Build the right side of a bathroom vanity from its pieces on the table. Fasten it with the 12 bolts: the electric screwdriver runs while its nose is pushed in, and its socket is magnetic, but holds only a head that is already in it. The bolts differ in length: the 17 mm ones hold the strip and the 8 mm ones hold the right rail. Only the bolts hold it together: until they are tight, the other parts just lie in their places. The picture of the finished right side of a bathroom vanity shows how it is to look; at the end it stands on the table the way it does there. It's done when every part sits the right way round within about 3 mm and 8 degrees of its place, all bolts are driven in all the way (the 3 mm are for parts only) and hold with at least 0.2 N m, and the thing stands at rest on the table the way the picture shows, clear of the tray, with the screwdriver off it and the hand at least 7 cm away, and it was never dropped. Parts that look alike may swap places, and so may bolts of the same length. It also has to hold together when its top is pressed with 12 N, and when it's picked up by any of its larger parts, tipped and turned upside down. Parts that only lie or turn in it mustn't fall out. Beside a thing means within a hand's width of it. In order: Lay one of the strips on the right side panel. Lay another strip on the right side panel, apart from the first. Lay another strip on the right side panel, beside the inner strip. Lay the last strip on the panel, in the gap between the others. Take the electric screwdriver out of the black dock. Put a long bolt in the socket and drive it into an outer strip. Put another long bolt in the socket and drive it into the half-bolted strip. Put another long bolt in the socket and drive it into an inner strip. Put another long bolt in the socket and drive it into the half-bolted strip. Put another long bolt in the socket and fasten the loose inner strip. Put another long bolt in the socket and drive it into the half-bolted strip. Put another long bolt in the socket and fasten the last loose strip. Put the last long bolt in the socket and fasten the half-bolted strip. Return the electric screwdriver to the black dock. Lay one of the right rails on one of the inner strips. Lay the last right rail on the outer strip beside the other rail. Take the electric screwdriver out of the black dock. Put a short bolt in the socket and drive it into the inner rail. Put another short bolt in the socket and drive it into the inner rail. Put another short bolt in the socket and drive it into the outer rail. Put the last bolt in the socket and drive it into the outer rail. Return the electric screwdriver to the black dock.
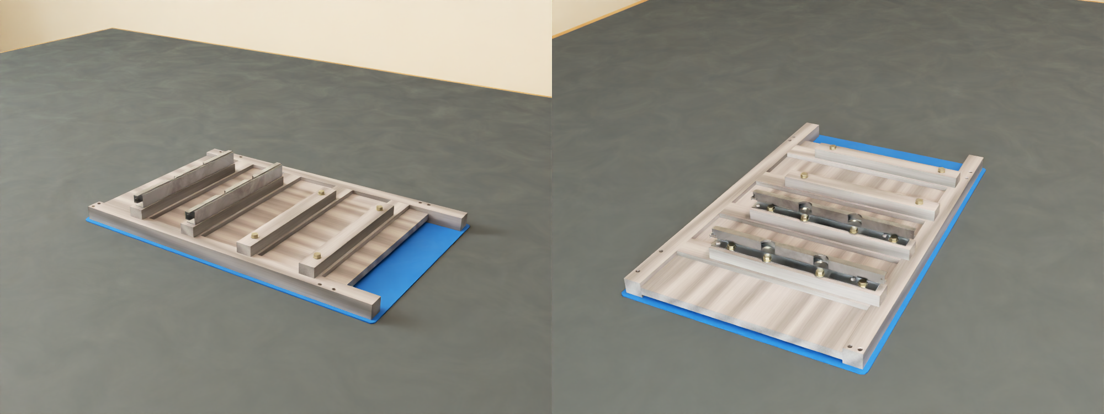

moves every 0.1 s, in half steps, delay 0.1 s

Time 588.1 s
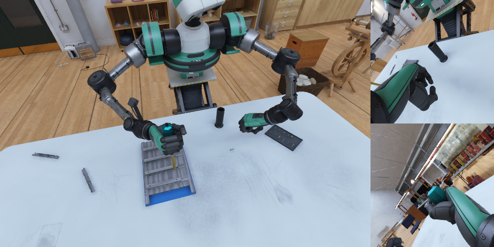C543 R496592343600494506505481402000t536564603i520536571m505534572r491529569l480528568e396600430 L561646391494600502587507450000t517464606i518443608m506456574r490460566l479461559e608594451

L451524471499538501500
L451526474497538500500
L454528473497534500500
L464536480497528500500
L480540489499516499500
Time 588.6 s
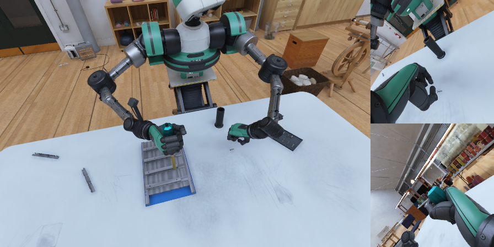C543 R496592343600494506505481402000t536564602i520536571m505534572r491529569l480528568e396599430 L549653384493600503565507424000t517464606i518443608m506456574r490460566l479461559e588595437

L491538497
L500522500
Ri501509482
hold
hold
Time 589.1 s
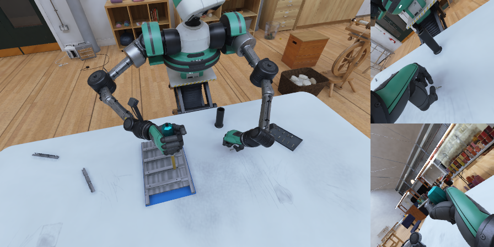C543 R497592343600494506505481402000t536564602i520536571m505534572r491529569l480528568e396599430 L545661381494600504557506418000t517464606i518443608m506456574r490460566l479461559e580597434

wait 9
Rt497510494
hold
hold
hold
hold
hold
Rt498510494
hold
hold
hold
hold
hold
hold
L499504501
L499514501501500501500
L500524503
L500524503
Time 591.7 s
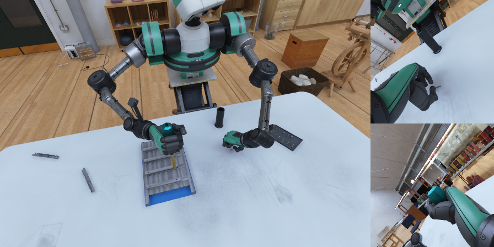C543 R496592343600494506505481402000t536564603i520536571m505534572r491529569l480528568e396599430 L545663381493600504557507418000t517464606i518443608m506456574r490460566l479461559e579598434

L500520503
L500516503
Ri502509481 L501512501
L500506500
hold
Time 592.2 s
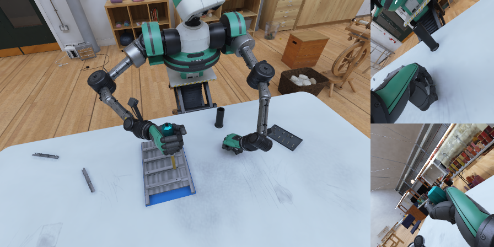C543 R496592343600494506505481402000t536564603i520536571m505534572r491529569l480528568e396599430 L545668382493600504557507418000t517464606i518443608m506456574r490460566l479461559e577600434

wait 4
L501500501
L501502501
L501504501
Ri501509481 L499504501
L499504501
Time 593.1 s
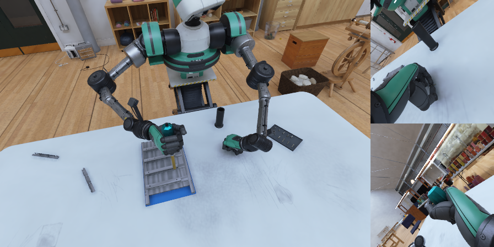C543 R496592343600494506505481402000t536564603i520536571m505534572r491529569l480528568e396599430 L545669382493600504557507418000t517464606i518443608m506456574r490460566l479461559e576600434

Lt500498500i500502500
Rr498510479 Lt500496500i500505500
L499502501
Lt500497500i500505500
Lt500497500i500503500
L500504500t500500499i500501499r500500499
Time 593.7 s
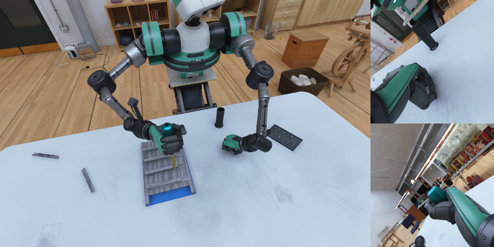C543 R496592343600494506505481402000t536564603i520536571m505534572r491529569l480528568e396599430 L545669382493600504557507418000t517460606i519447608m506456574r490460566l479461559e576601434

Lt501498498i501503498m500500497r500500497l500500498
L501502501
Lm500500497r500500497l501500497
Rr499510479 Lt500497499m500500497r500500497l501499497
Lm500500497
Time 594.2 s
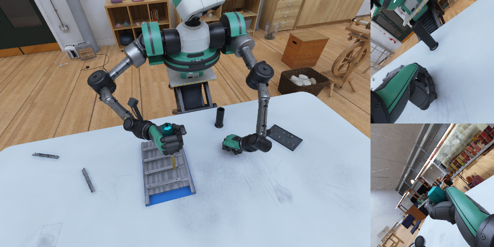C543 R496592343600494506505481402000t536564603i520536571m505534572r491529569l480528568e396599430 L545669382493600504557507418000t518460605i520447607m506456572r491460564l479461558e576601434

Lm500500497r500500497l500500498
L500502500m500500497r499500497l500500498
Rt498510494 Lm500500497
Lm500500497r500499498
Lm500499498l500499499e488540513
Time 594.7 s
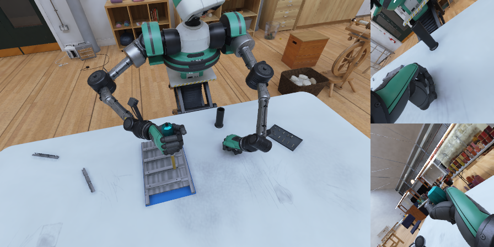C543 R496592343600494506505481402000t536564603i520536571m505534572r491529569l480528568e396599430 L545669382493600504557507418000t517460605i520447607m506456567r490460559l479461554e576601434

hold
Lr499499499
Lr499499499l500499499
L501502501500500500500
Lr500499499
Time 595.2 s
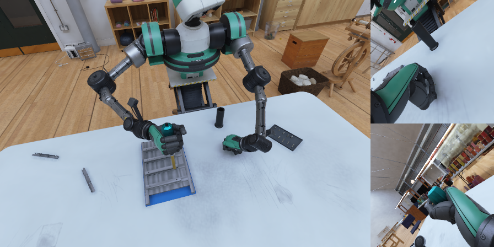C543 R496592343600494506505481402000t536564603i520536571m505534572r491529569l480528568e396600430 L545669382493600504557507418000t517460605i520447607m506455565r490459558l479459552e574606435

Rt498510493
hold
hold
Ri501509482
Lt501498500
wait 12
Lt502498499
hold
Rr499510479
hold
hold
hold
Rt497510494
hold
hold
Lt500498500
hold
hold
Rt498510494
hold
hold
hold
hold
hold
Ri502509481
R503498500 L501500501
R510502498504502504500 L501492501
R520506496510504504500 L500480500r500500501l500500501
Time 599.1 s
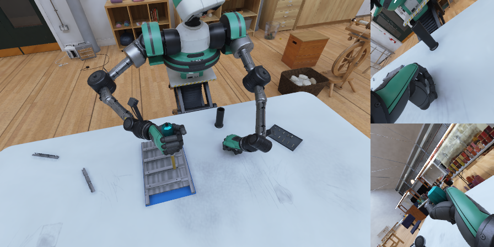C543 R496592343600494506505481402000t536564603i520536571m505534572r491529569l480528568e397600430 L545669382493600504557507418000t518460606i520447607m506455565r490458557l478459552e574606435

R534510493514504505500 L499462499m500500501
R545514490520506508500 L499448499e524480501
R552516485524508509500 L497450500497492506500i500502499r500500501
R556520487527508509500 L496460502493484513500m500501501
R556520487527508509500 L497474503492478520500l501501501
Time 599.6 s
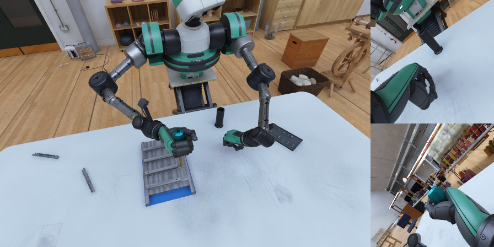C543 R506596340600497501501496400000t536564603i520536571m505534572r491529569l480528568e400599425 L544660381492600503558507419000t518460606i519447608m506455566r490458558l478459553e580603436

R558520488527508509500 L499482501490474523500
R559518487526508510500 L499488501490472523500r500500501
R559520487526508510500 L497488500488474524500
R559520487527508509500i501509481 L496488499490474526500m500500501
R558520488529508510500 L494488500490472526500
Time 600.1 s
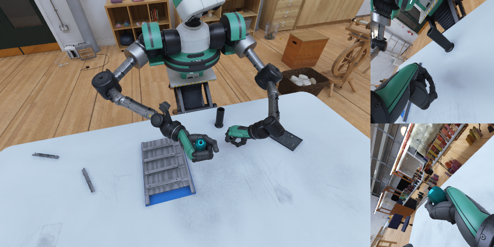C543 R521602335600503494494520402000t536564603i520536571m505534571r491529569l480528568e410594416 L543655381474596490573513433000t518460606i519447608m506456566r490458559l479460554e592609445

R558518488527508509500 L496488502488472524500
R558518488526508510500 L496488502488472524500
R559520487526508510500 L494488500490474523500
R557516485527508509500e566468474 L494488500490474523500
R557520485529508510500 L493488502488474524500
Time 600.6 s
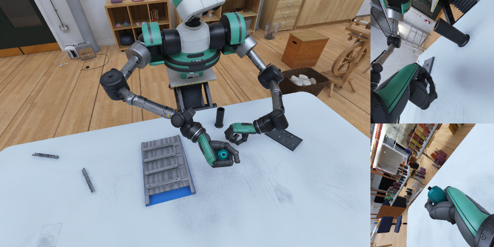C543 R534608332599510490487540409000t536564603i520536571m505534571r491529568l480528567e424589408 L541652380460588475583523449000t518460606i519447608m506456567r490458560l479460554e601616457

R557518485529508510500 L493488502488472524500t500498499
R558522488529508510500 L492490503488472524500
R557518485527508509500i501509482 L493490502488472524500
R556522487526508510500 L494490500488474524500
R553520492524508509500 L493490499490476523500
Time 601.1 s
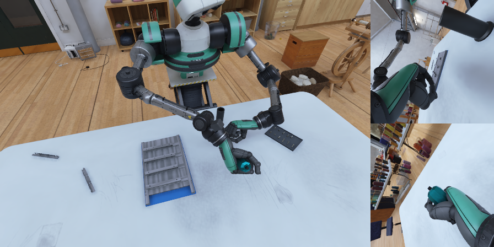C543 R550614327597519487478560423000t536564603i520536571m505534571r491529568l480528567e443584403 L539649379451575455587537467000t518460606i519447608m506456567r490458560l479460554e604623471

R536522511517506508500e547494500 L498488490492482514500
R515522531510504504500 L502484483496492507500i500503499
R500520535 L501486484
R497514530t498510494
R498508520
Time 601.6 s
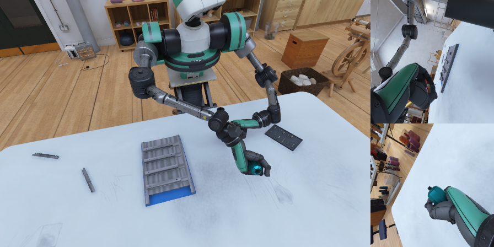C543 R559621330596525486472570435000t536564603i520536571m505534571r491529568l480528567e452584403 L538645376449565444585547477000t518460606i519448608m506456567r490458560l479460554e603627475

hold
L500498503
L499498501
hold
R499496501503500503500
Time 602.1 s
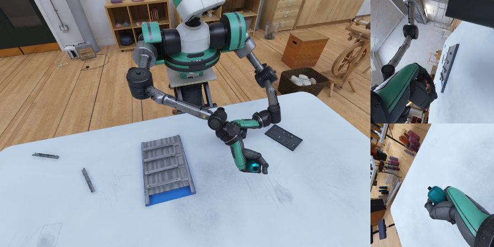C543 R559622332596525486472570434000t536564603i520536571m505534571r491529568l480528567e450585403 L538645376449565444585547477000t518460606i519448608m506456567r490458560l479460554e603627475

hold
hold
Lt499498499
Rt498510493
hold
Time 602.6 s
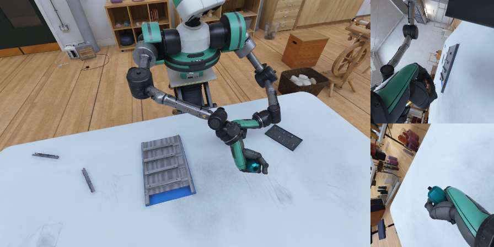C543 R559622332596526486472571435000t536564603i520536571m505534571r491529568l480528567e450584403 L538645376449565444585547477000t518460606i519448608m506456567r490458560l479460554e603627475

Lt500498499
hold
hold
hold
hold
hold
Ri502509482
hold
hold
hold
hold
hold
Ri501509482
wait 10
Rt497510494
hold
hold
hold
hold
Lt501496498i501505497m500500499r500500499
Lt501495497i502506496m500499498r500500498l500499499
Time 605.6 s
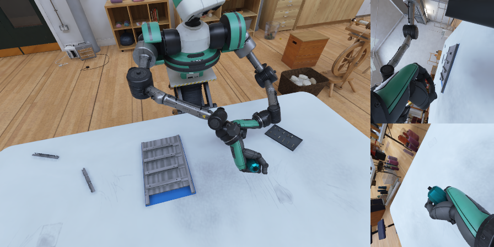C543 R559622332596526486472571435000t536564602i520536571m505534571r491529568l480528567e450584403 L538645376449565444585547477000t517460606i519448608m506456567r490458560l479460554e603627475

L500496500500498500500t501494497m500500497l500499498
L503494497504498501500i501506496m500499497r500499498
L504494496507500501500r500499498l500499498
L504494496507500501500
L503492497
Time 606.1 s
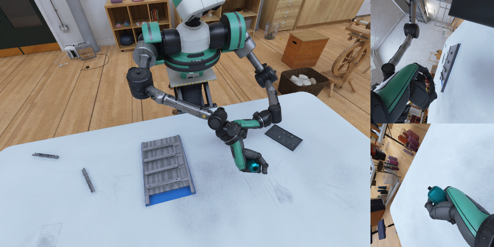C543 R559622332596526486472571435000t536564602i520536571m505534571r491529568l480528567e450584403 L538644375449566444585548479000t518460606i520448608m506456564r490458557l479459552e603626474

L501492496
Lm500500499
L500498497
L500498497
L497498497
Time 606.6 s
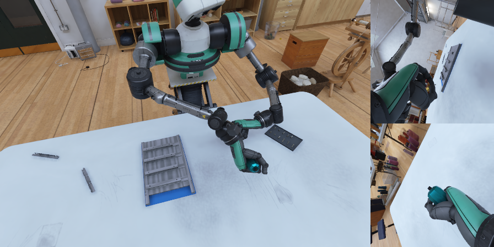C543 R559622332596526486471571435000t536564602i520536571m505534571r491529568l480528567e450584403 L539643374449567446585549480000t518460606i520448608m506455563r490457556l478458551e603626473

hold
L499498499
L500500497
hold
L499498499504500496500
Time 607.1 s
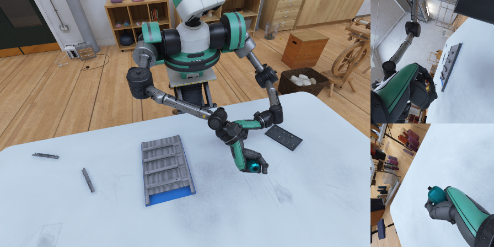C543 R559622332596526487472571435000t536564603i520536571m505534571r491529568l480528567e450584403 L538643373449567446585549480000t518460606i520448608m506455562r490457556l478458551e603626472

L499496499512500487500
L499496499518498481500
L500496497519498479500
L500496500516494477500e516466480
L499496501512488473500
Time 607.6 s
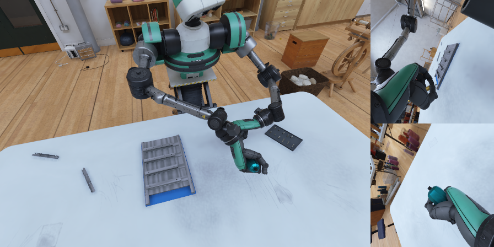C543 R559622332596526487472570435000t536564603i520536571m505534571r491529568l480528567e450584403 L539644373457577453590541485000t519460606i520448608m506455562r490457556l478458551e605622468

L497496503507484469500
L496496502506482467500
L494498500504482466500
Rl499511481 L494500500506482467500
Rt498510494 L497500500505482469500
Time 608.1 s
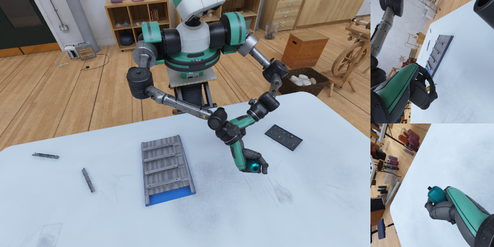C543 R559622332596526487472570435000t536564603i520536571m505534571r491529568l480528567e450584403 L539644373487589456599515501000t519460606i520448608m506455562r490457556l478458551e609614465

L497500500505482469500
L499500501506482467500
L499498501506482467500
Rr498510479 L499498501506480467500
L496498502505480469500
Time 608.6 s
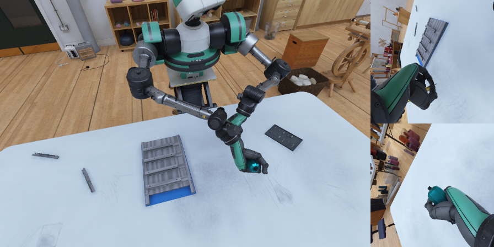C543 R559622332596526486472570435000t536564603i520536571m505534571r491529568l480528568e450584403 L540644373516590460598489516000t518460606i520448608m506455562r490457556l478458551e607609458

L494498500505480469500
Rl498511481 L496498499506480467500
L496500499506480467500
Rm500510482 L496502499505480469500
L499502499505480469500
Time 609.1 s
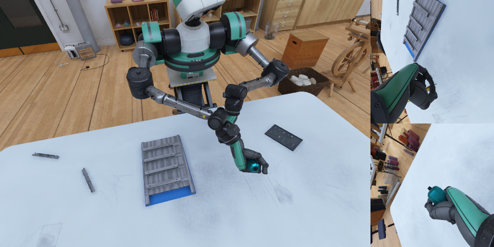C543 R559622332596526486472570435000t536564603i520536571m505534571r491529568l480528568e450584403 L541643374548582470587461531000t518460606i520448608m506455562r490457556l478458551e599605448

Rr499510480 L500500500505480469500
L499498501509482478500
L497496500513486495500
L497496500513490504500
Rl498511480 L497498503507494504500
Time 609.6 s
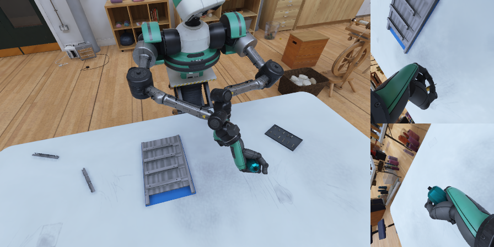C543 R559622332596526486472570435000t536564603i520536571m506534571r491529568l480528568e450584403 L541643374570571487569440541000t518460607i520448608m506455562r490457556l478458551e589602440

L499500504503496503500
Lt500493496
L500500503
hold
hold
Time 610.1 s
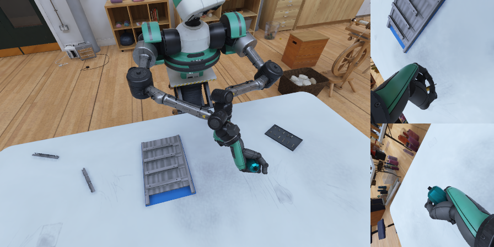C543 R559622332596526486472571435000t536564603i520536571m506534571r491529568l480528567e450584403 L541643374568573492569440542000t518460606i520448608m506455562r490457556l478458551e588603440

hold
hold
Rl499511480
hold
hold
hold
hold
Rl498511480
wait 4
Li501505497
hold
hold
hold
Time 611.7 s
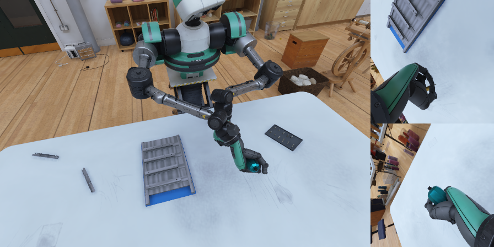C543 R559622332596526486472570435000t536564603i520536571m506534571r491529568l480528567e450584403 L541643374568573492569440542000t517460606i520448608m506455562r490457556l478458551e588603440

Lt502493496
hold
Lt501497498i500503498
Rr499510480 Lt499500500i500501500
Lt500501500i500499500
L500500500t500502500i500498500
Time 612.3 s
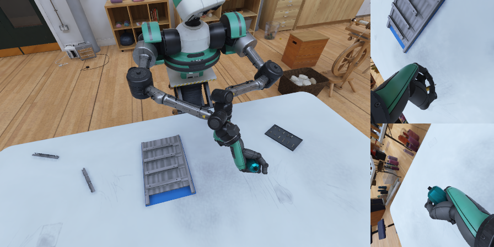C543 R559622332596526486472570435000t536564603i520536571m506534571r491529568l480528567e450584403 L541643374568573492569440542000t517461607i520448608m506455562r490457556l478458551e588603440

Lt500503500i500497500
Lt500503500i500496500
Rm499509482 Lt500504500i500496500
hold
L500498503t500501500i499498500m500501505r500501504l500500502
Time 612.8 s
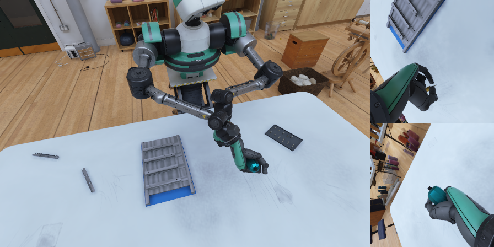C543 R559622332596526486472571435000t536564603i520536571m505534571r491529568l480528567e450584403 L541644374568573491569440542001t517465606i520443608m506455562r490457556l478458551e588603440

Lm500502507l501502505
Lt500502500i498496500m500502508r500503505l500502503
Lm500500506r500501505l501502505
Ri502509482 Lm500499505r500501505l500501504
Lm500500502r500499503
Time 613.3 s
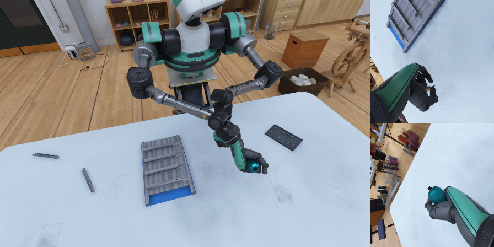C543 R559622332596526486472571435000t536564603i520536571m505534571r491529568l480528567e450584403 L541643375568573491569440542003t517467606i518439608m506457571r490460562l479460555e588603440

L497496503m500500502r500500502
L492492506l500500501
R500492494 L485488510
R499486483 L478488515e495492493
R494480480496498502500m500509482l499511479 L479488516
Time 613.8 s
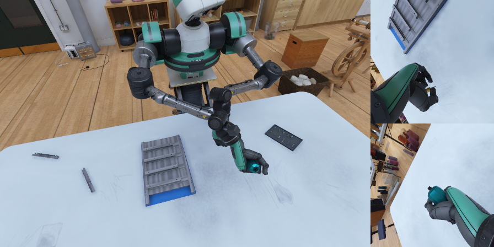C543 R559621331596526486472571435000t536564603i520536571m505534571r491529568l480528567e451584403 L539642376568573491569440542005t517468606i518438608m507457574r490460566l479461559e588602439

R478480488490496499500 L485490513
R457478499481496496500e445492501 L486490512
R438478511473494494500 L486492512
R427476517469490493500 L490492510
R424480520467490491500 L499496510
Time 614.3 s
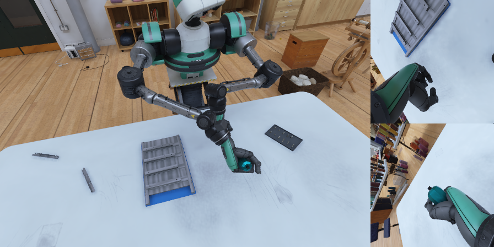C543 R549616330597520486477560424000t536564603i520536571m505534571r491529568l480528567e442583403 L535640379568573491569440542005t517468606i518438608m507457574r490460566l479461559e587601438

R426476518467490491500l498511480 L510496510t501499499i501502499
R428478518466488493500e416544534 L522498512t501496498i501504498m500500499r500500499l500500499
R427474517464488491500i501509482 L533498512t501493497i501507497m500500497r500500497l501500497
R424476517464490491500 L541498511t501490496i501509496
R424474517466490490500 L543498510t501492497m500500497r500500497
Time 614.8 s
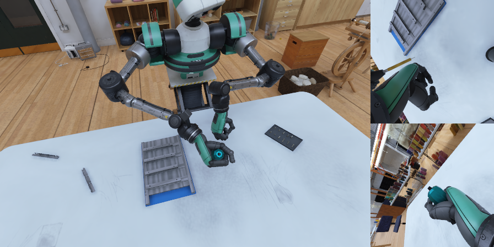C543 R532611334599511490487537408000t536564603i520536571m505534571r491529568l480528567e419593410 L539640381568573491569440542000t518464605i519442606m507457573r490460565l479461558e591602440

R426478518467490491500 L540500510t501493497i501506497m500500497r500500497l500500498
R426478518466490490500 L534500510t500498500i500501500m500500497l500500498
R427478517466490490500 L530500509i500501501m500500497r500500497l500499498
R426480515464490491500 L523500508t499505503i499496504m500500503r500500502l500500502
R427478517464490491500 L517498505
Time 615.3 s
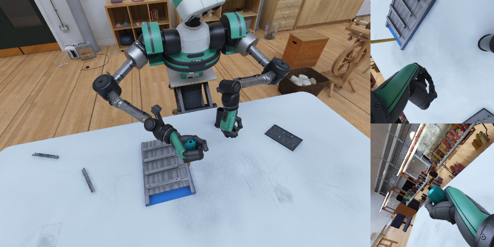C543 R510604339600499498498505400000t536564603i520536571m505534571r491529568l480528567e404601423 L550640384568573491569440542000t518459604i519446605m507457568r491460560l479460554e598602445

R433486514470490491500 L509498503
R445500512476492494500 L504498501m500500502r500500502l500500502
R463518507483494495500e501528520 Lm500500502r500500502l500500502
R485532505
R497532503 Lm499499502r500500502l500500502
